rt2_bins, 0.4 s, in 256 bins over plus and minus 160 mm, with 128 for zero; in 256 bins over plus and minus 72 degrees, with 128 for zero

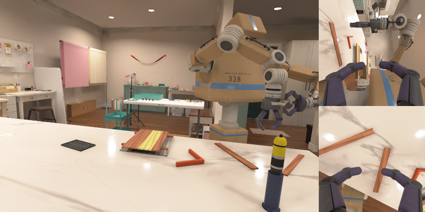R 418 -109 159, -1 0 -100, 8 -100 0, 42, tips 0 -31 130, 0 28 130. L 308 92 260, 1 -100 0, 0 0 100, 30, tips 0 24 130, 0 -23 131. Base. Camera 1064 -800 378, -95 28 -16, 28 96 4

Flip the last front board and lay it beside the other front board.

0 152 133 94 128 128 132 164 128 128 128 128 128 128 128 165 128 128 128 128 194 128 128 128 128 128 128 128 128 128
